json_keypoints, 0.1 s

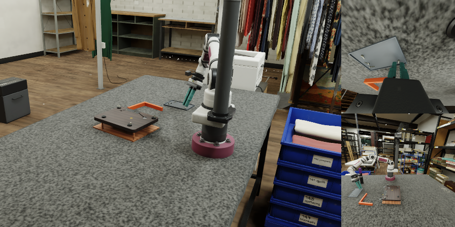R 268 -390 29, 24 38 -89, -84 54 0, 9. Camera -286 1144 587, 36 -86 -36, -92 -40 4
{"arm": {"points": [239.1, -435.1, 136.0, 280.5, -397.7, 28.7, 256.0, -381.7, 28.8]}}

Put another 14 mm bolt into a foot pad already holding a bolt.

{"arm": {"points": [239.1, -435.1, 133.9, 280.7, -397.8, 26.7, 255.8, -381.6, 26.8]}}
